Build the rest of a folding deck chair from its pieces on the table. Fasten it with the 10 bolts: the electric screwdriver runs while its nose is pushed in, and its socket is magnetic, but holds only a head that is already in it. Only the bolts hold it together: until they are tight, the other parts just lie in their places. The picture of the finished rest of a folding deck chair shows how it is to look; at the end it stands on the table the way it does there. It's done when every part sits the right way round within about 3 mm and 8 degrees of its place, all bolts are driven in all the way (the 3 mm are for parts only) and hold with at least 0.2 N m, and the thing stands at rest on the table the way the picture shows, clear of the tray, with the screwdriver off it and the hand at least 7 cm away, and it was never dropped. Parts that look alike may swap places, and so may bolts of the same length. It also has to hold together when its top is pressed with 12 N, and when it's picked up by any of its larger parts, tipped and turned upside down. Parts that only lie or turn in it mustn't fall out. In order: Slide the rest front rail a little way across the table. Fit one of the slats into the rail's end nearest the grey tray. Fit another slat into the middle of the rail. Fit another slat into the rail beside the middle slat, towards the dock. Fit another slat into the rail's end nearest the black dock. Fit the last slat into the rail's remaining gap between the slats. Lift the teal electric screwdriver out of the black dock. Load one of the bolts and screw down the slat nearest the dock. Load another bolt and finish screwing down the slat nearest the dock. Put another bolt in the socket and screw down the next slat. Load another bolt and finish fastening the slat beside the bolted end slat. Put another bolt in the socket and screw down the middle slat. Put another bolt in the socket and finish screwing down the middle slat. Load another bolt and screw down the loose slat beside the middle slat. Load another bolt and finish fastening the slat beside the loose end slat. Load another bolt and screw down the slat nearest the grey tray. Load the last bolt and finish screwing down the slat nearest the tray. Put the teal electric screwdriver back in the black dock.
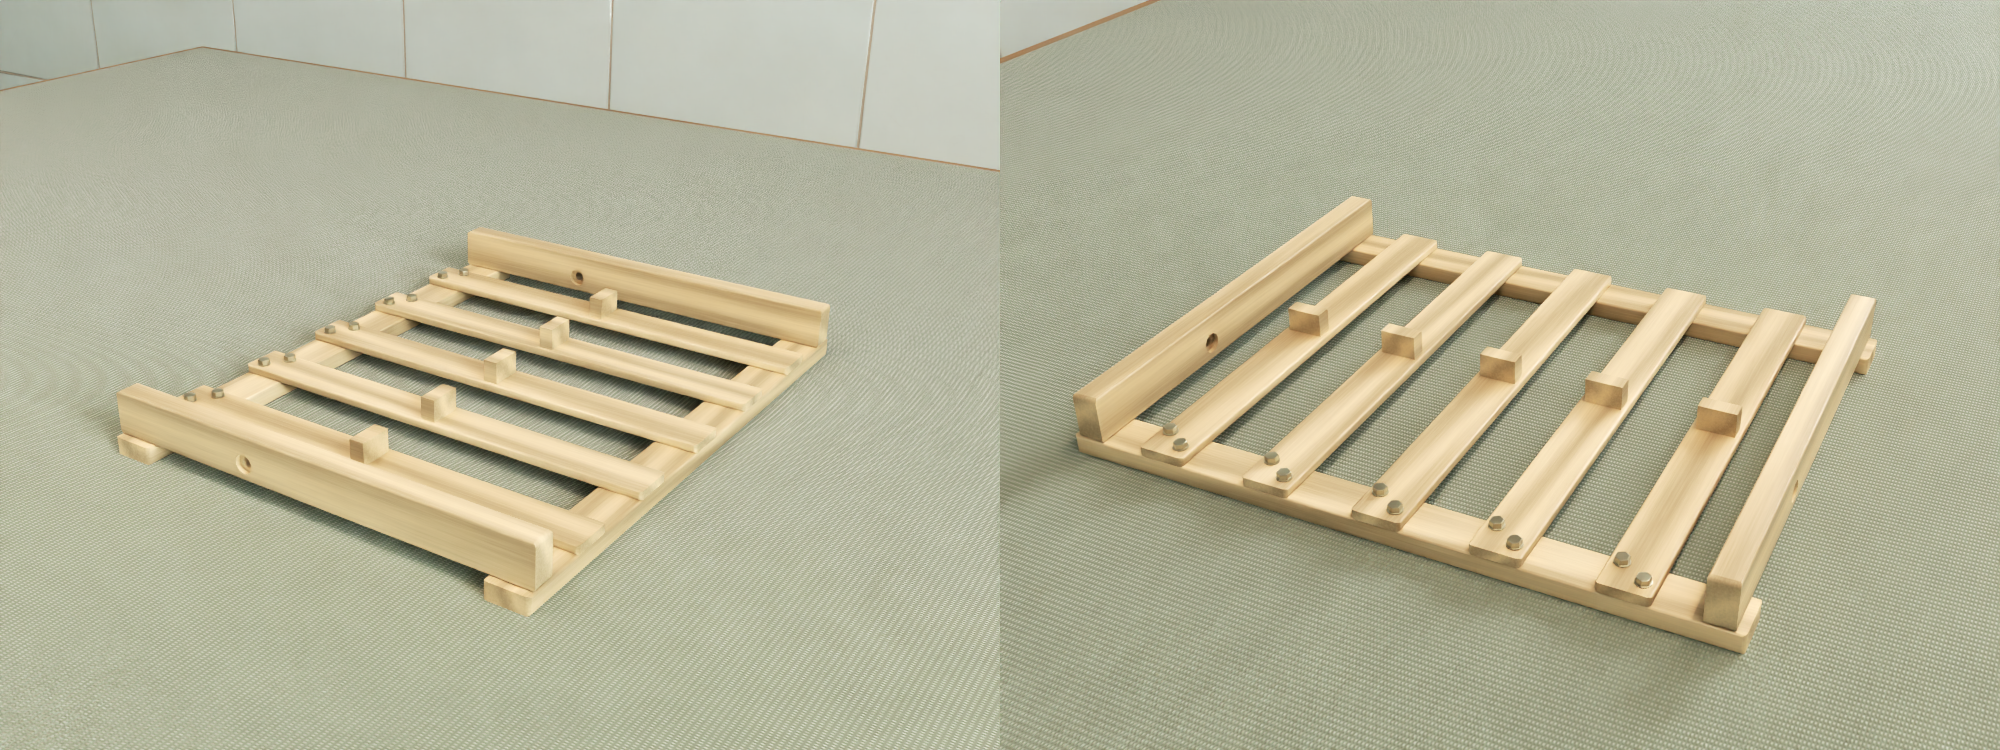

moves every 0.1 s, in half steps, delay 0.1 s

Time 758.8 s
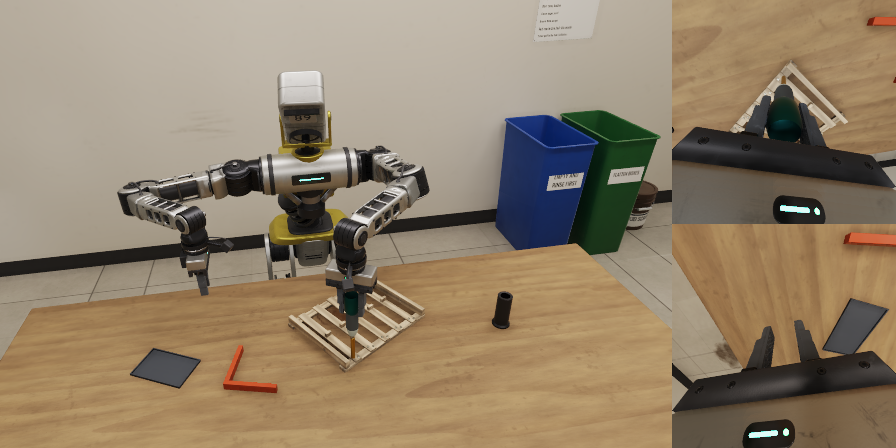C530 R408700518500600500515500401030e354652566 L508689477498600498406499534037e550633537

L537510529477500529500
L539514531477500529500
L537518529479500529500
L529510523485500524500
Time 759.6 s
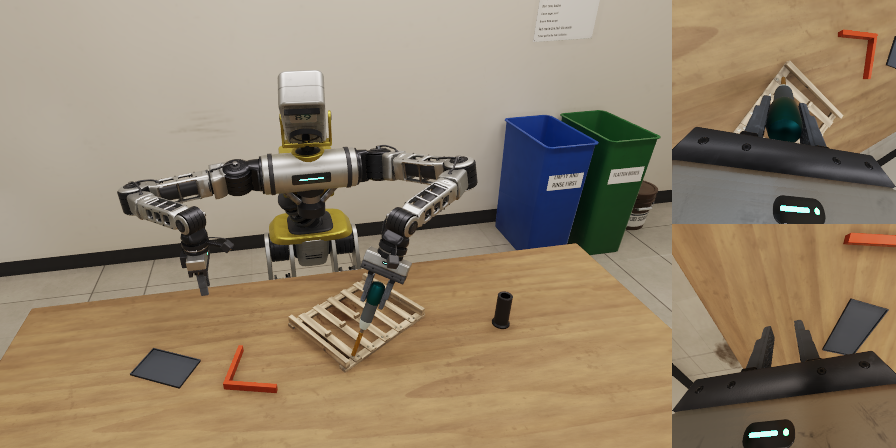C530 R408700518500600500515500401030e354652566 L520691486465590474410476537037e585636555

L465456471521500473500
L455454467525500465500
L453456467525500465500
L461460471521500471500
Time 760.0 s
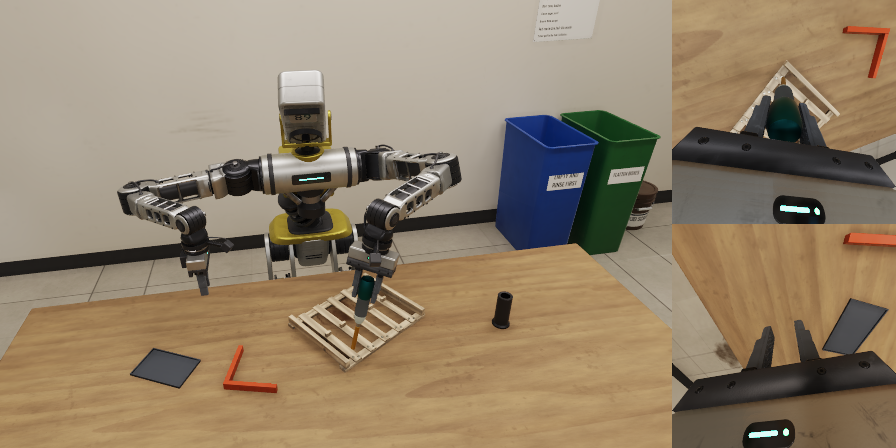C530 R408700518500600500515500401030e354652566 L514682481482598488407488535037e568628544

L471468479515500478500
L484478490506500488500
L494490496502500496500
hold
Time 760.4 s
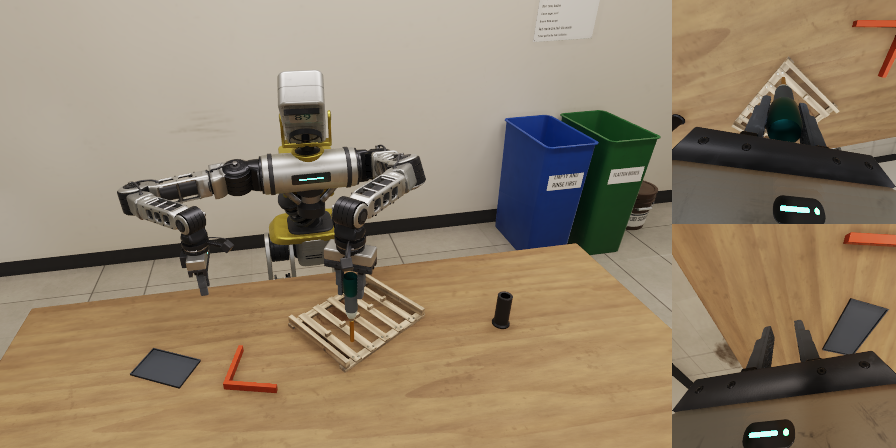C530 R408700518500600500515500401030e354652566 L507675477499600500406499534037e545626538

hold
hold
hold
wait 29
E513496
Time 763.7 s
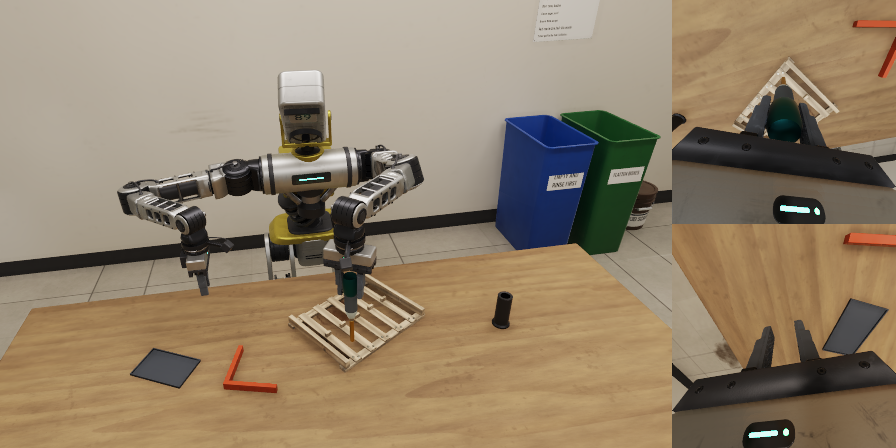C530 R408700518500600500515500401030e354652566 L507675476499600500406499534037e545626538

E538489
E572479
E604470
E628463
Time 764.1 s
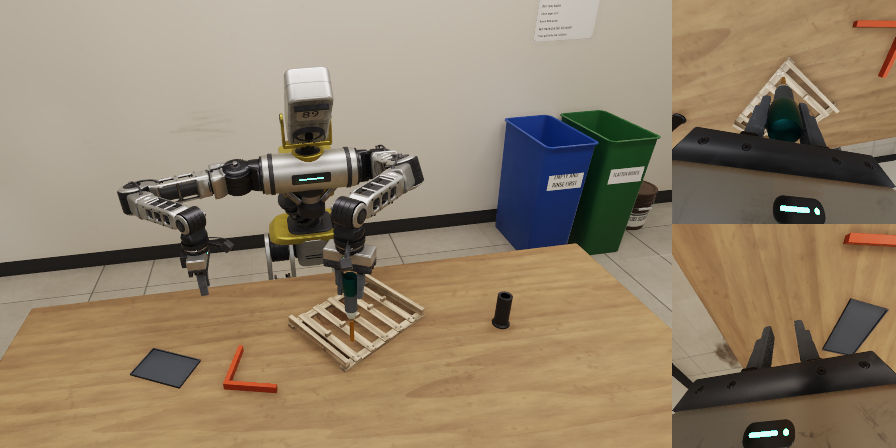C530 R408700518500600500515500401030e354652566 L507675476499600500406499534037e545626538

E639459
E635460
E617465
E587474
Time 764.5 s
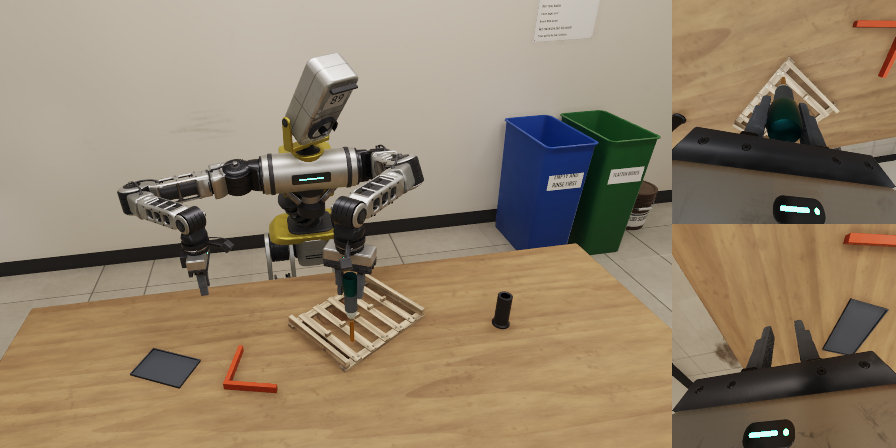C530 R408700518500600500515500401030e354652566 L507675476499600500406499534037e545626538

E552485
hold
hold
hold
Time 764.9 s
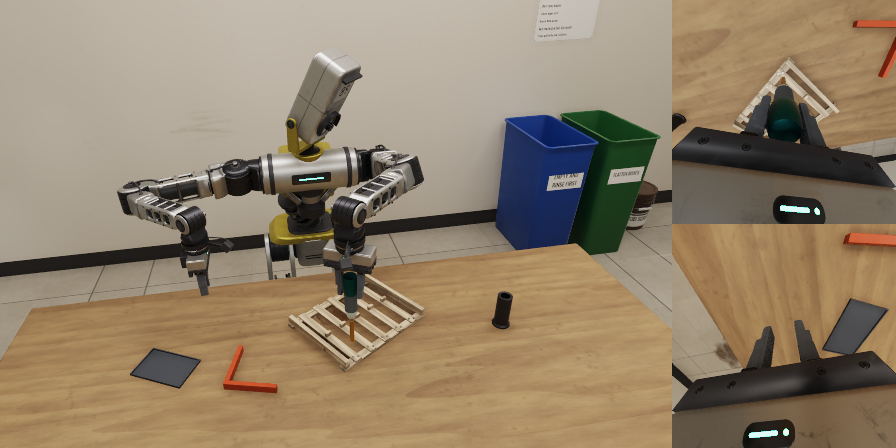C530 R408700518500600500515500401030e354652566 L507675476499600500406499534037e545626538

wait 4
L501496502
L509488504
L523478507
L543464514
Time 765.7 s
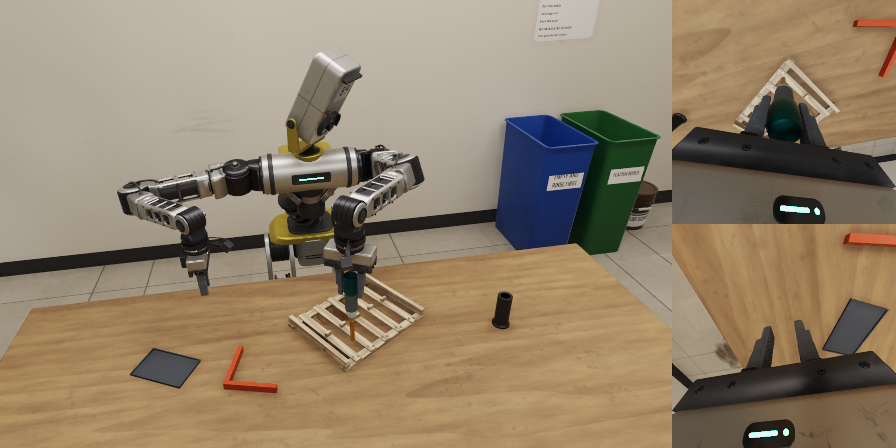C530 R408700518500600500515500401030e354652566 L507675476499600500406499534037e546625538

L561454520497500499500
L575456525
L586464528
L594474530500500500500
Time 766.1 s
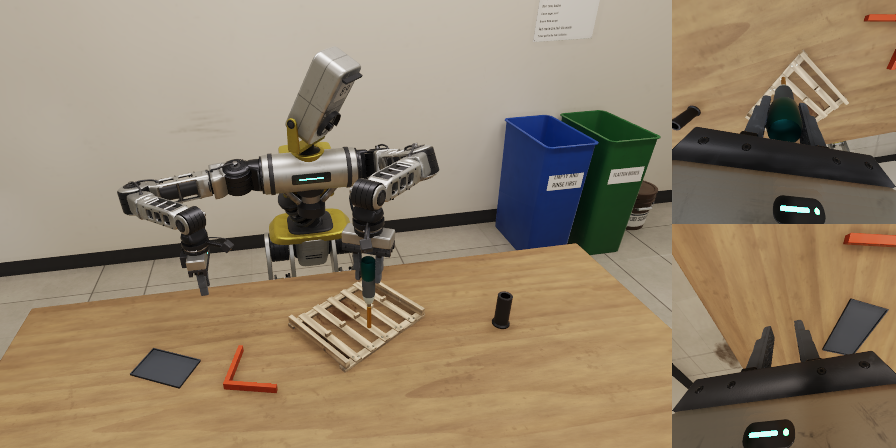C530 R408700518500600500515500401030e354651566 L520666481500600498406500534037e557621543

L597484531
L597492531
L597496531500500500500
L599498530
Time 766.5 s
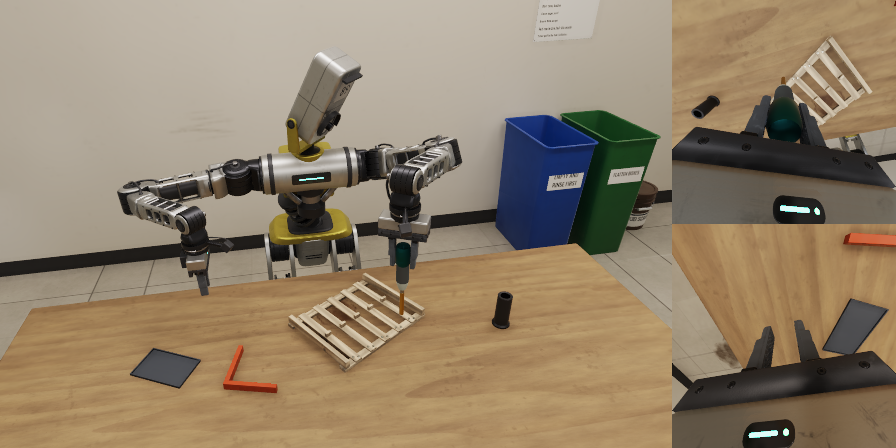C530 R408700518500600500515500401030e354651566 L541663487500600498406500534037e574620551

L598496528
L596496529e546506547
L597496531500500500500
L597496531
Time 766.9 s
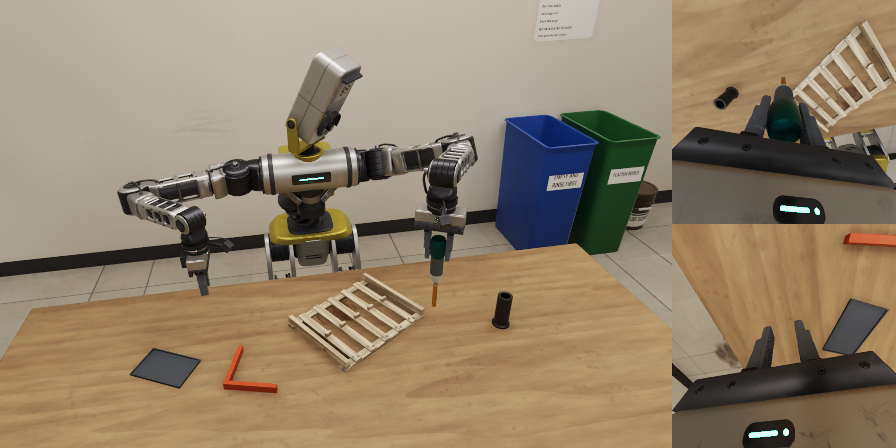C530 R408700518500600500515500401030e354652566 L560662493500600498406500534037e586622562

L599496530
L596498529
L596498529
L597498531
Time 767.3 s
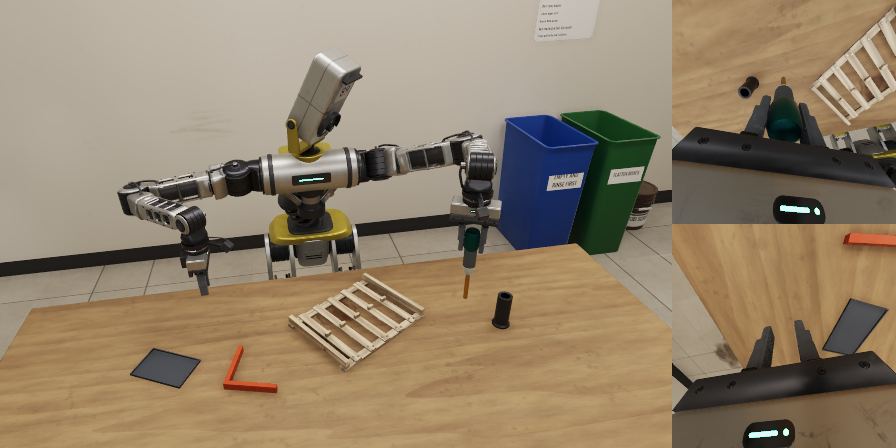C530 R408700518500600500515500401030e354652566 L584662500500600498406500534037e594625571

L597498531e519506533
L586500528
L571502523
L548512514
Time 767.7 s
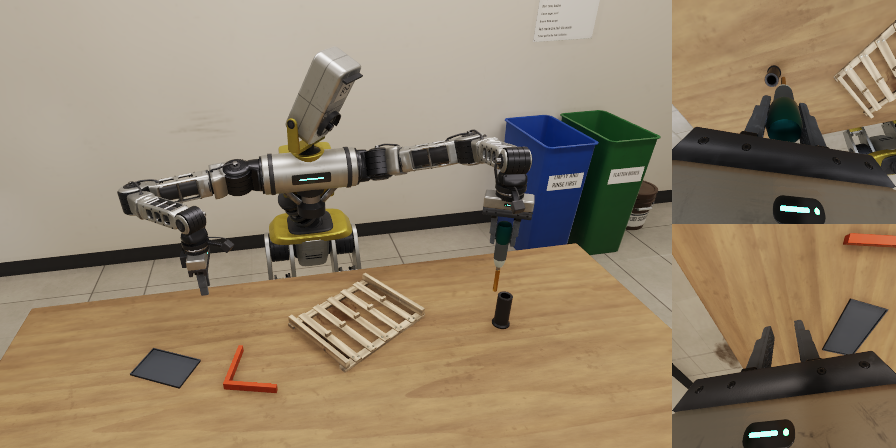C530 R408700518500600500515500401030e354652566 L605662507500600498406500534037e599627577

L525520506
L507514500
L500504500
hold
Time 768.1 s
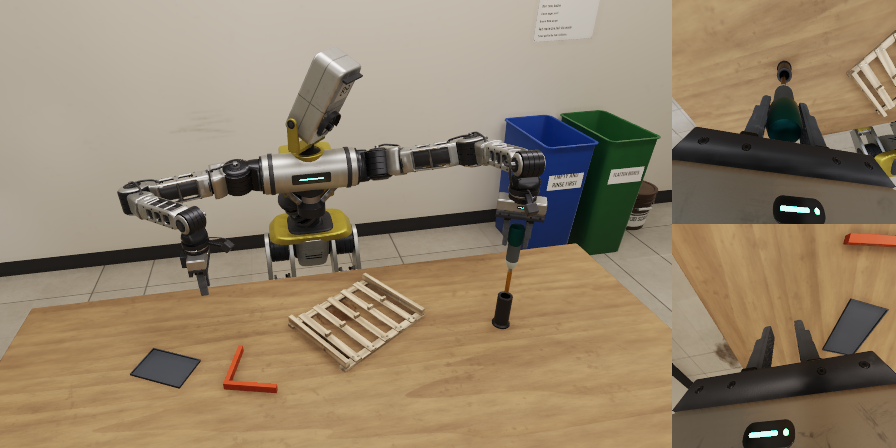C530 R408700518500600500515500401030e354652566 L612666509500600498406500534037e600629579

hold
hold
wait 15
L499508498498500501500
L497524499
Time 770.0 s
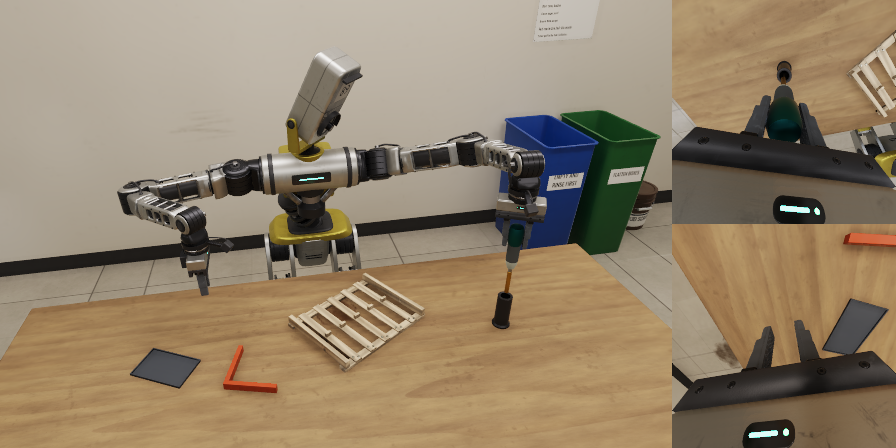C530 R408700518500600500515500401030e354652566 L612666509500600498406501534037e600629579

L497544499
L500560500
L500568500
L500568500
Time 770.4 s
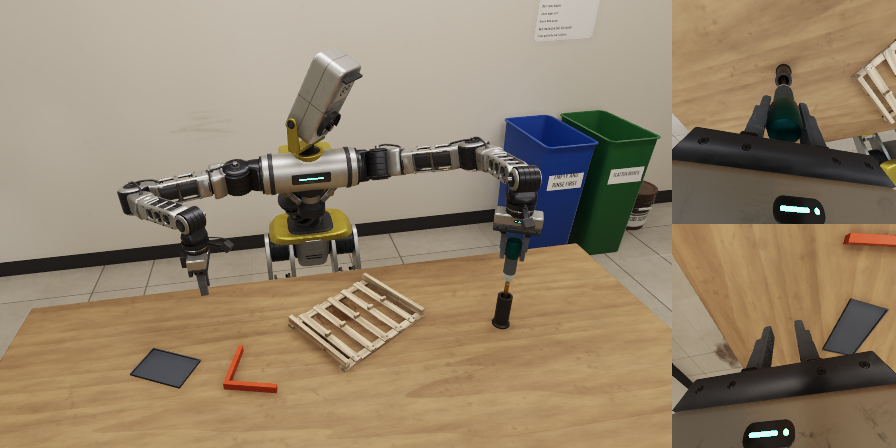C530 R408700518500600500515500401030e354652566 L611677508499600497406500534037e602633580

L500554500
L500538500
L500526500
L500518500
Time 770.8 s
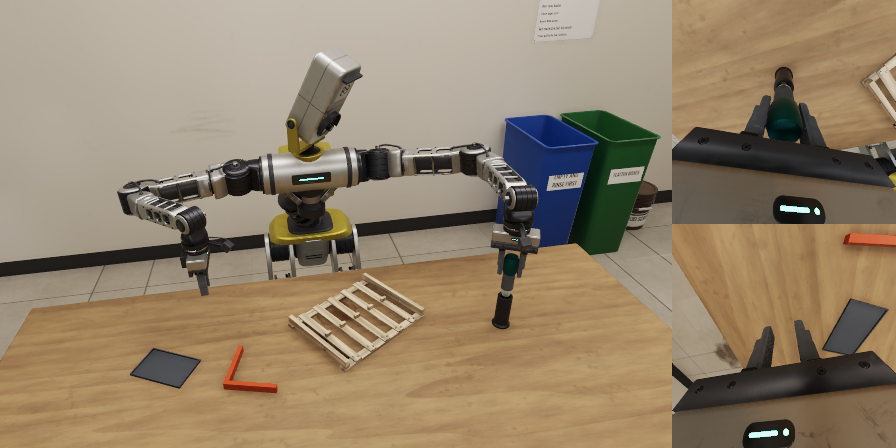C530 R408700518500600500515500401030e354652566 L611688508499600497406500534037e603637581

L500510500
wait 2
L501498502
hold
L501500502500500500529
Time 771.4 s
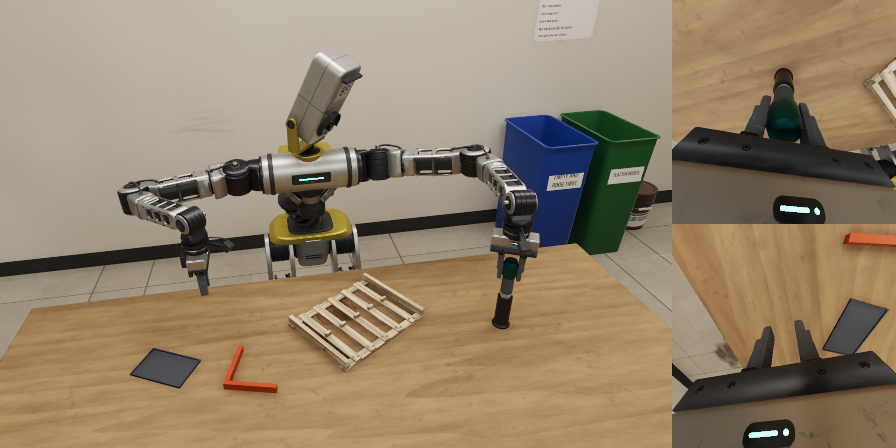C530 R408700518500600500515500401030e354652566 L611691508499600497406500534037e603638582

hold
hold
hold
L500494500
L500482500e496486498
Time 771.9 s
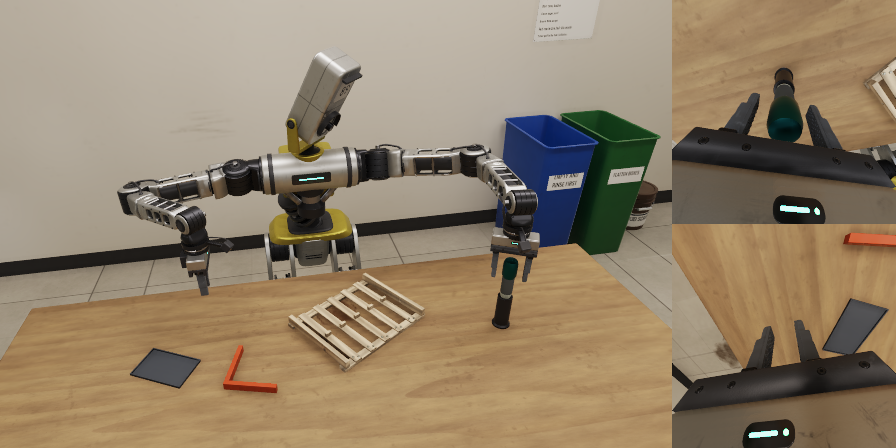C530 R408700518500600500515500401030e354652566 L612691508499600497406500534066e603638582

L499464498
L499446498
L500436500
L501434502
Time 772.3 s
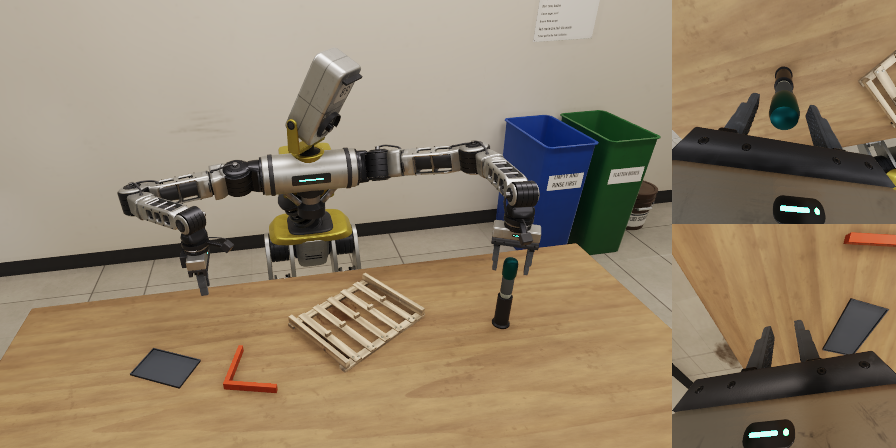C530 R408700518500600500515500401030e354652566 L611683508499600497406500534066e602635581

L500442500
L500456500
L500474500
hold
